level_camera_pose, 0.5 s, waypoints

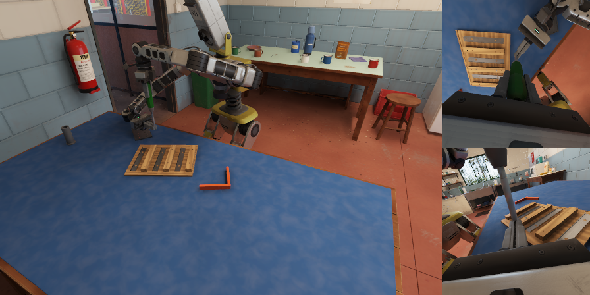R -362 640 1174, 81 5 -58, -58 0 -82, 2. L -356 452 1169, 0 100 0, 20 0 98, 28. Base. Camera 734, 0 55 84, 100 1 0
R409660543581505442442500418002 L411613542500600500520500598028 B500500500

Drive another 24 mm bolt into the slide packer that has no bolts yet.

R409660543581504442442500418000 L411613543500600500519500598000
